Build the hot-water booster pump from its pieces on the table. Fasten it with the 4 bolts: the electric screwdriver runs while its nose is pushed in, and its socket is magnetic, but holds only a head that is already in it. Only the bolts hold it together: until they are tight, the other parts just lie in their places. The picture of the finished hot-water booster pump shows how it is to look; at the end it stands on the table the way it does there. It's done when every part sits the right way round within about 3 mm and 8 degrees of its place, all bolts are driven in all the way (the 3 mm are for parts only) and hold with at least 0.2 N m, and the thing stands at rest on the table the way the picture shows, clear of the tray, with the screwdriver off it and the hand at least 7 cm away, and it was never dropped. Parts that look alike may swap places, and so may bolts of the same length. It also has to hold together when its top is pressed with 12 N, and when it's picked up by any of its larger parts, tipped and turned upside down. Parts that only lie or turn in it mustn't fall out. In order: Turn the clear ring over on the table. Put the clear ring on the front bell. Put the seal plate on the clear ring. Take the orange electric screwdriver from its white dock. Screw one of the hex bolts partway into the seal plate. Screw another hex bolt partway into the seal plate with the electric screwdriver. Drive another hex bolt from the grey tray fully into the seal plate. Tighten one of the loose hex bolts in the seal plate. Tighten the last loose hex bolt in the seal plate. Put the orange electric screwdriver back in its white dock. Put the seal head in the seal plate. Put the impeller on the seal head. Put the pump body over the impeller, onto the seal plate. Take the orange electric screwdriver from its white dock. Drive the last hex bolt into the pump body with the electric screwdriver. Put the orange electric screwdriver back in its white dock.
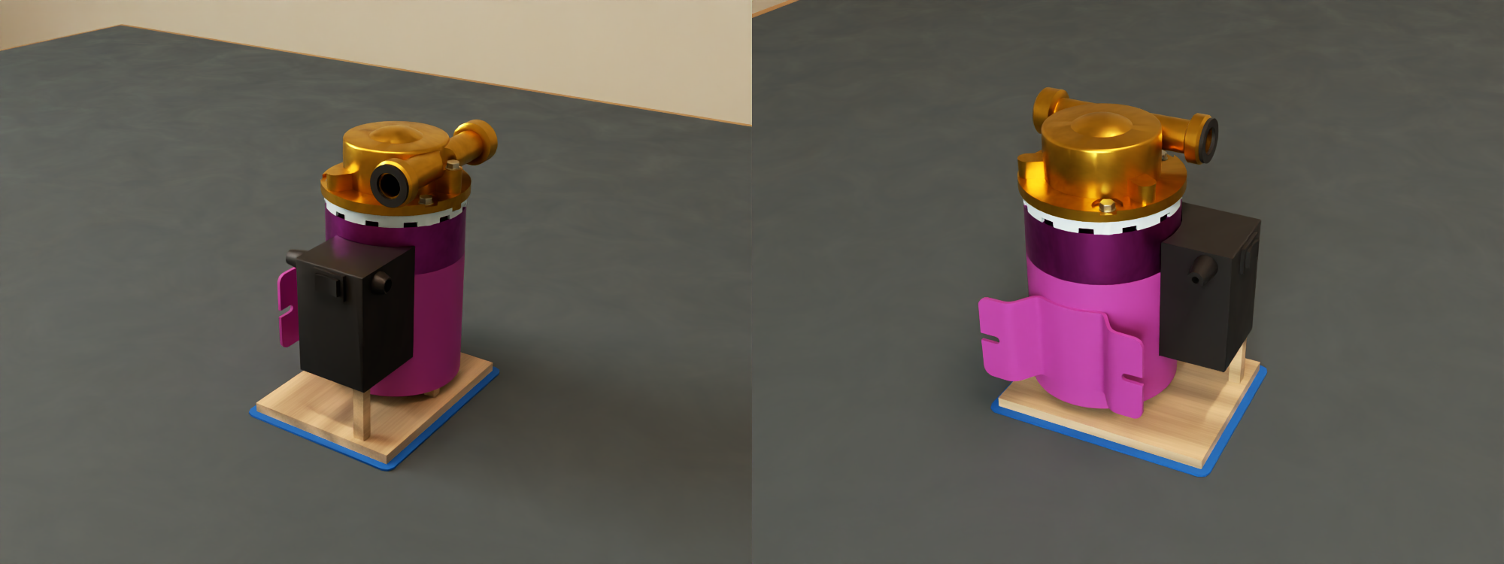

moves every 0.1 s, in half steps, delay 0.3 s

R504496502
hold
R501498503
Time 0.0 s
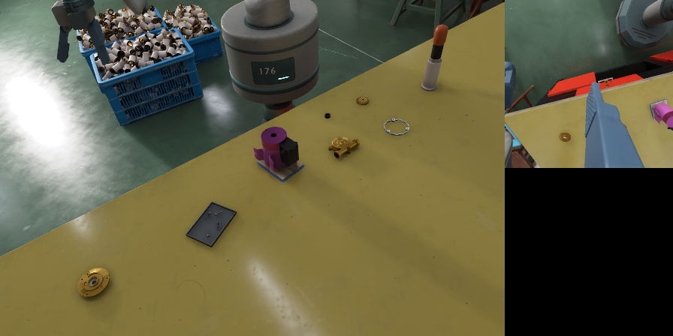C545 R386620478500600500600500501090e450524541

R501498503
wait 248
R520500501503502499500
R545506500505504498500
R571514498509506496500
R590518499512506495500
R601522500514508494500
R606522500514508494488
R608522499515508492500
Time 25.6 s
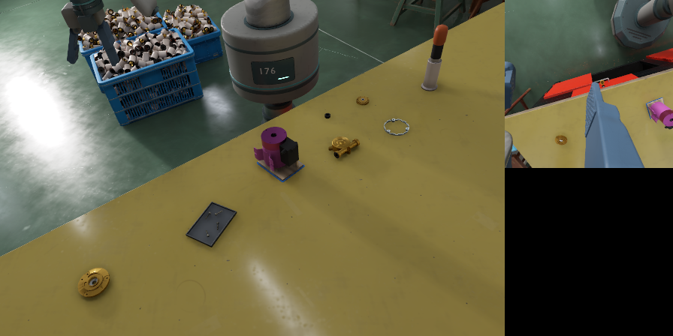C545 R394622477502600503600499498090e453523540

R608522499515510492500
R608522499515510492500
R608522499514508491500
R608522499514508491500
R606522500515510492500
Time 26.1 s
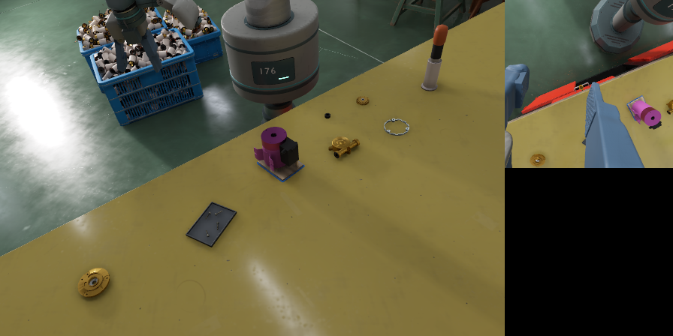C545 R422629477507598517599494490078e462521537

R606522498515510492500
R608524499515508492500
R608522499514508491500
R608522499514510491500
R607520501514510491500
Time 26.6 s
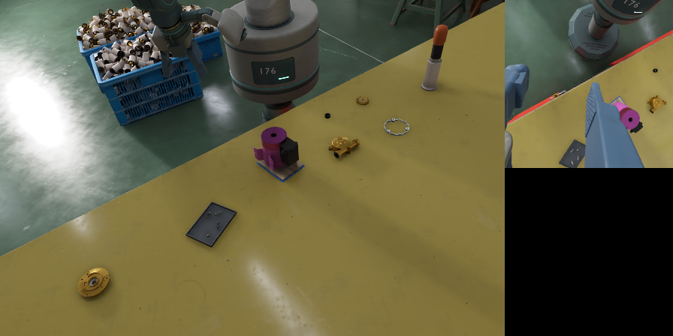C545 R450635476515594529598490480078e470522531

R608520499515510492500
R607522497515510492500
R607524497514510491500
R606524498514510491500
R606520498514510491500
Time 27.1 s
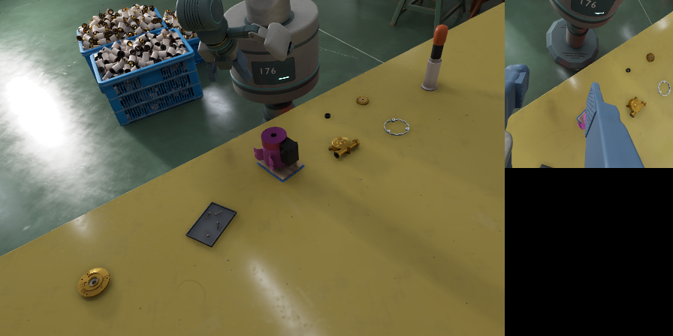C545 R479642476524588540595488470078e479526522

R607520497514510491500
R607522497514510491500
R607522497514510491500
R607522497514510491500
R607524497514510491500
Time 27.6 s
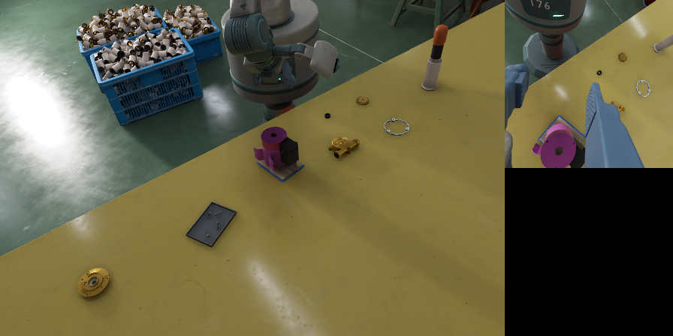C545 R507648475533580550591487461078e489533513

R607524494514510491500
R607522494514510491500
R606520496514510491500
R606520496514510491500
R605522493514512491500
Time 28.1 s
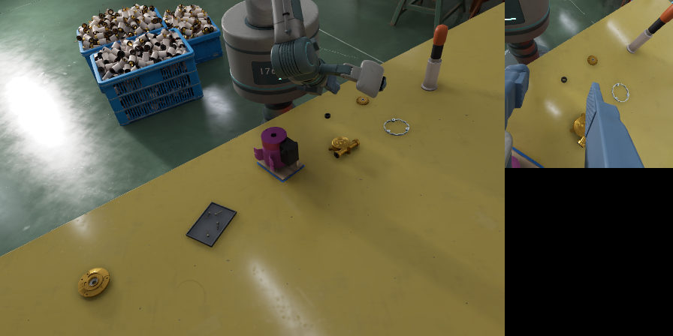C545 R536655474541571557587488452078e501543504

R605524493514512491500
R604524495514510491500
R595520495514510491500
R583516496511510492500
R565510495508508493500
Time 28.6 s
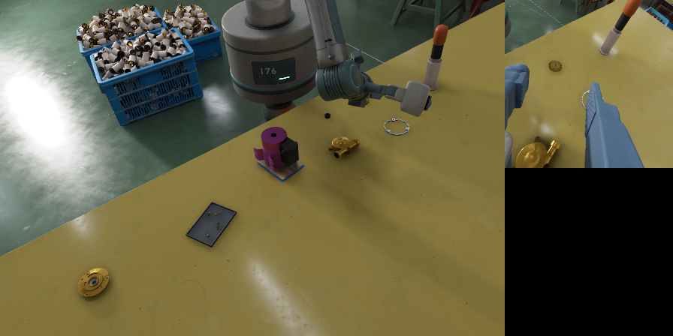C545 R565662472550560562582491443078e514556497

R548506498505506494500
R526504498
R509500500501502498500
hold
hold
